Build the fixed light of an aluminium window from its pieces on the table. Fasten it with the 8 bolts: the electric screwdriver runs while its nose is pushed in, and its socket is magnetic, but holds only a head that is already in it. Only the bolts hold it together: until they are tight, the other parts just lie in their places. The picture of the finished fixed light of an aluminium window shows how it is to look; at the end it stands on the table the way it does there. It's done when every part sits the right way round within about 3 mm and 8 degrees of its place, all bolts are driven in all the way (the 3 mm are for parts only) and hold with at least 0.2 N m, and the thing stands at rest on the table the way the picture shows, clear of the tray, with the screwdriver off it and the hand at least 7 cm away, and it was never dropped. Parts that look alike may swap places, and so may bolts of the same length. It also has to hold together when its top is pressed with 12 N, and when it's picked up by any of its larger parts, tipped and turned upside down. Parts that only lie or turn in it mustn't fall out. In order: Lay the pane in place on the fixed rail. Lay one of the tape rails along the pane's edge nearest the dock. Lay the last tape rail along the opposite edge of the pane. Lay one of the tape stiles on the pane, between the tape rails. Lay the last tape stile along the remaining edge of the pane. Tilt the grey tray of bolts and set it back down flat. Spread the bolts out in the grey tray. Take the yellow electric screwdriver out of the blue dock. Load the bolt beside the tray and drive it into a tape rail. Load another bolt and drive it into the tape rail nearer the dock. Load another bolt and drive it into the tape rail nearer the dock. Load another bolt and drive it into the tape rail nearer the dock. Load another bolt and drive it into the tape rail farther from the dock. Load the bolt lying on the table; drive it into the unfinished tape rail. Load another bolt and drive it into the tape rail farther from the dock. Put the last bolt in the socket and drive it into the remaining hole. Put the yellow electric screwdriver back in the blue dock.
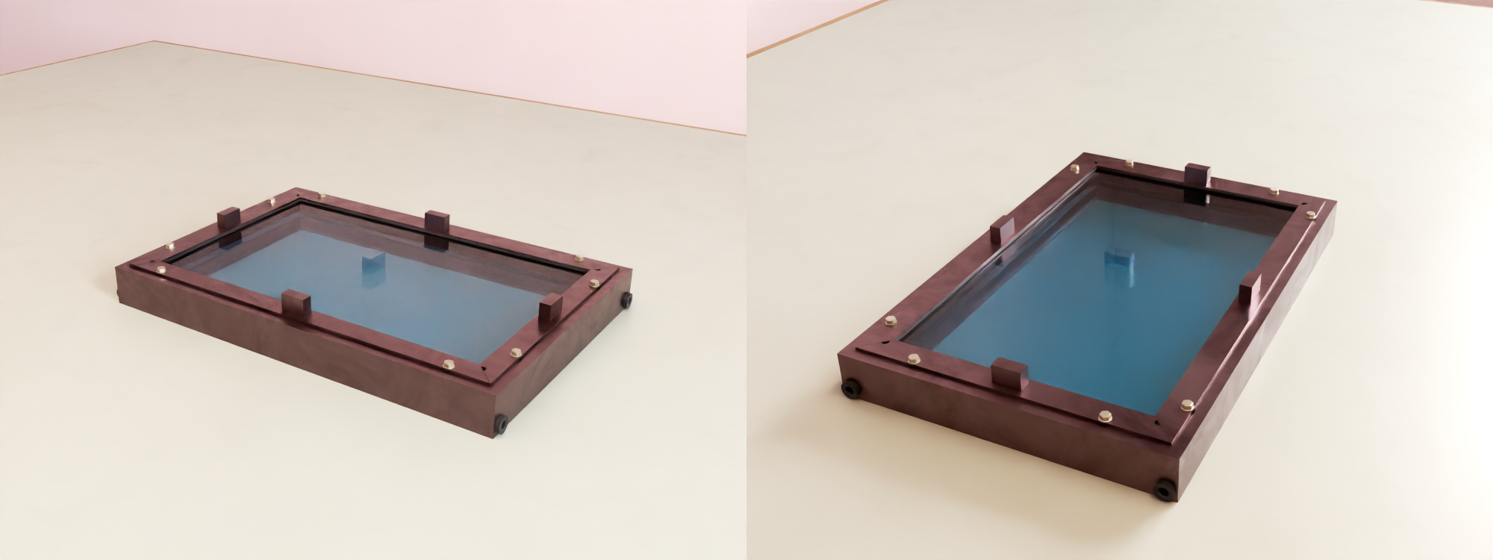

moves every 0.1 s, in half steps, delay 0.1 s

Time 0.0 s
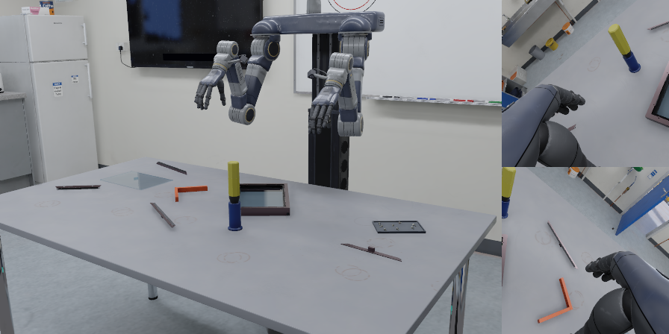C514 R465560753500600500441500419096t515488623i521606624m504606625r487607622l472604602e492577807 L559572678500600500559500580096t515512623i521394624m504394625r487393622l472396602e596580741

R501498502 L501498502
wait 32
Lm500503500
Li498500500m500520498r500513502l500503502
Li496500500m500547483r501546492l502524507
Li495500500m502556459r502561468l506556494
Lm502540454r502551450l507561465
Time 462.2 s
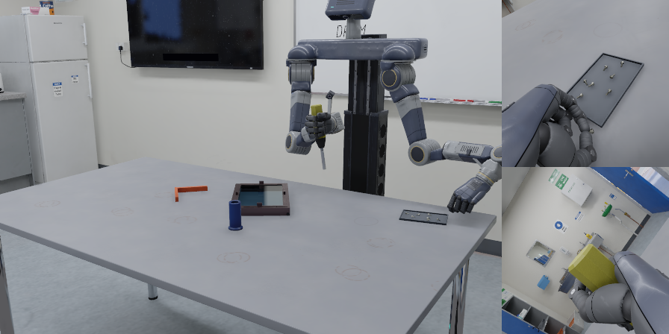C514 R560563655524488404403497477000t535562604i520535571m505535572r491529569l479529569e549605775 L670643660483594530584498554000t518462606i520449608m507455563r490457556l478458551e661604718

L465480506490500495500
L445466510486500493500t501495498
L429456512484500490500
Rm500509480 L419454516481500490500
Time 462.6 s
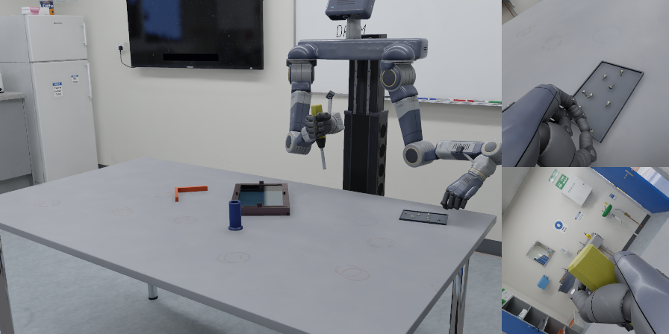C514 R560563655524488404403497477000t535562604i520535571m506534572r491529569l479529569e549605775 L663639660486596524584499554000t518462606i520449608m507455563r490457556l478458551e656606722

Rr500512478 L414454515481500490500
L409454514488498495500
L407456511494498500500
L408462509505498506500
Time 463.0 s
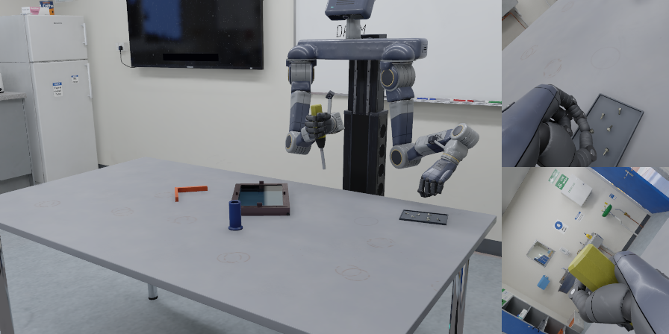C514 R559563655524488404403497477000t535562604i520535571m506534572r492529569l479529569e549604775 L645630662494599511584499555000t518461606i520449608m507455563r490457556l478458551e646610732

Rr499512478 L409468506517498514500
L409476504531496524500
L409482501541496533500
Rl499511476 L412488498549496537500
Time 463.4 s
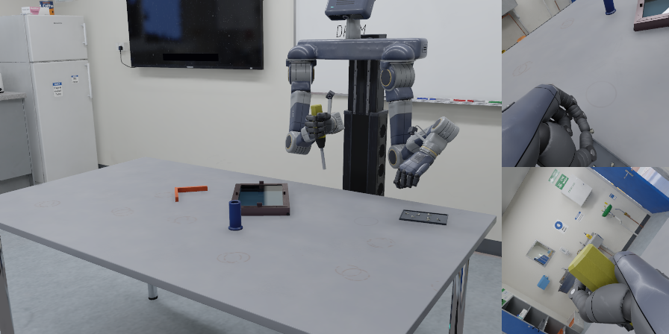C514 R560563655524488404403497477000t535562604i520535571m506534572r491529569l479529569e549604775 L624623664484596523583500556000t518461606i520449608m507455563r490457556l478458551e645610730

L414492497552496540500
L413492500552496540500
L413492503552494540500
Rm499509480 L412494504552494540500
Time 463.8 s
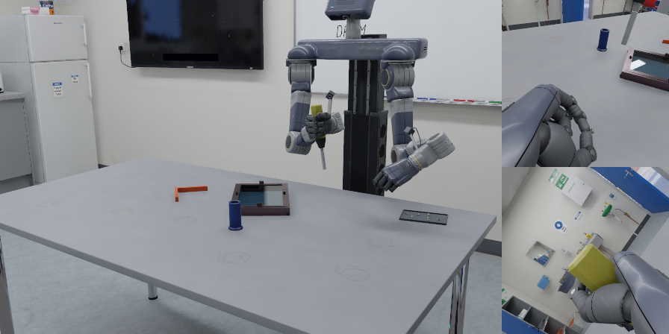C514 R560563655524488404403497477000t535562604i520535571m506534572r491529569l479529569e549604775 L604620664459572556581501559000t518461606i520449608m507455563r490457556l478458551e644608722

L412494504552494540500
Rr498512478 L412496504553494539500
L412498504552494537500
Rm500509480 L411498507551494538500
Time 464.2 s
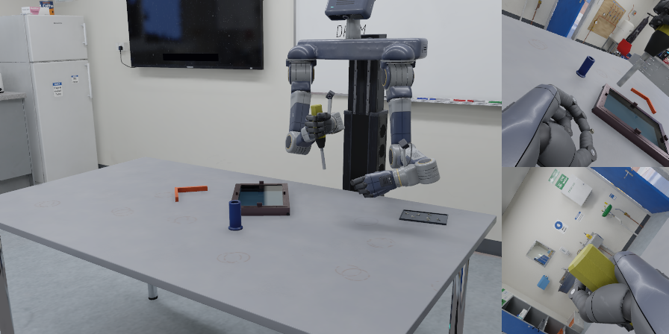C514 R559563655524488404403497477000t535562604i520535571m505534572r491529569l479529569e549604775 L583617665441530575579499562000t518461606i520449608m507455563r490457556l478458551e640607719

L414498507547494537500
Rl500511476 L430492510537496529500
L448486513525496518500
Ri500509481 L468480514513496510500e499504511
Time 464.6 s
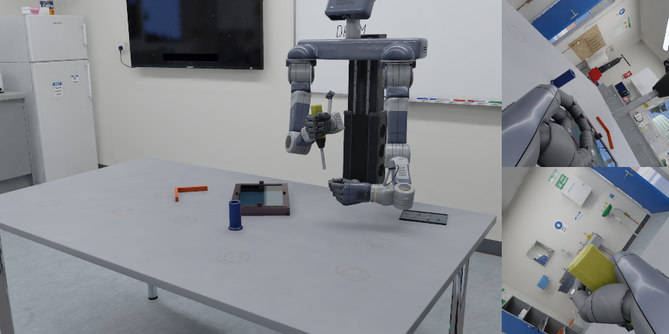C514 R559563655524488404403497477000t535562604i520535571m505534572r491529569l479529569e549604775 L565615667437488577578498563000t518461606i520449608m507455563r490457556l478458551e635606717

Rr499512478 L483480517
L493488511
hold
L500498503
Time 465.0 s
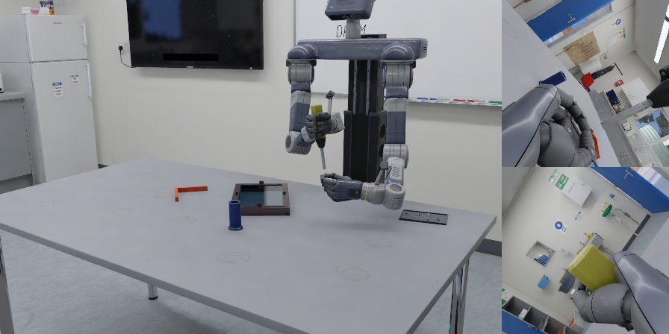C514 R560563655524488404403497477000t535562604i519536571m505534572r491529569l479529569e549604775 L560611669437480575577497564000t518461606i520449608m507455563r490457556l478458551e635607720

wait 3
Ri501509481
hold
Rl499511476
hold
hold
Rt498511493
hold
hold
L500496503t502493496i501507495r500500501
Rm501509481 L503492500502500499500t502488493i502511492m500500501l500500501
L504490499t503484490i503514489
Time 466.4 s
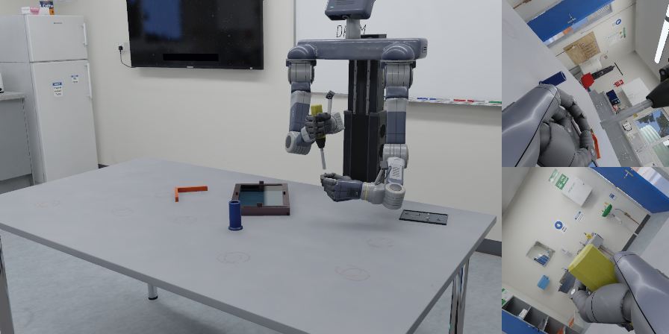C514 R560563655524488404403497477000t535562604i520535571m505534572r491529569l478529569e549604775 L560611669437480575577497564000t518461606i519449608m507455563r490457556l478458551e635607720

Rl500511476 L503488500
L500488503t502483490i503515489r500499499l501500500
Rr500512478 L498490504m500500499
L498492504
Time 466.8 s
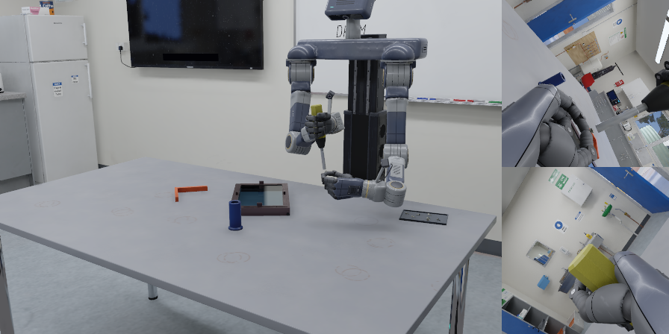C514 R560563655524488404403497477000t535562604i520535571m506534572r491529569l479529569e549604775 L561609668437480575577496564000t519461606i519449608m507455564r490457557l478458552e635607720

Rm500509481 L498492504l500500499
Rr499512478 L497494505t502484489i503516488
L497494505
L495496504
